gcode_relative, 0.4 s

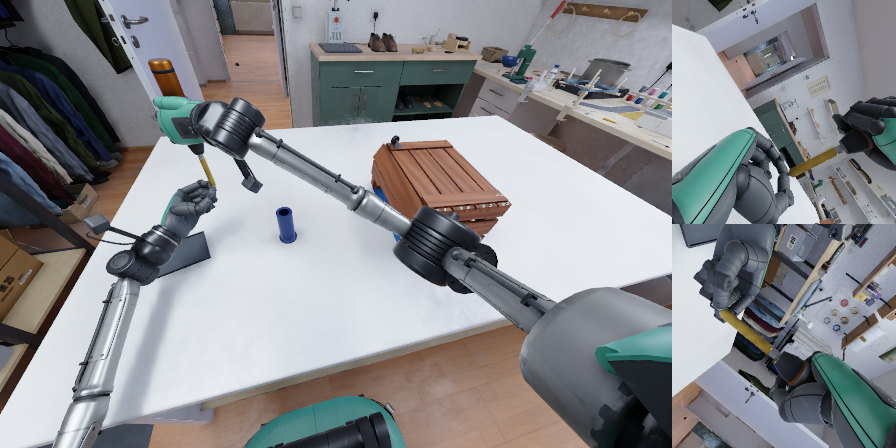R 682 137 1040, 99 1 -13, -3 99 -14, 0, tips 34 64 102, 20 39 66, 5 37 66, -10 34 62, -22 32 59. L 620 134 910, 26 -93 24, -96 -26 4, 0, tips 17 -40 106, 19 -52 108, 7 -45 64, -10 -43 57, -22 -41 51. Base. Head -14 37. Camera 163 -20 1243, 65 -19 -74, -23 -97 4

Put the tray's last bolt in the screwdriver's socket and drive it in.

T2 G91 G1 X-0.2 Y0.2 Z3.1 A0.5 B0.0 C0.0 S0.0
T2 M100 (middle) 0.0 0.0 -1.2
T2 M100 (ring) 0.1 0.1 -1.0
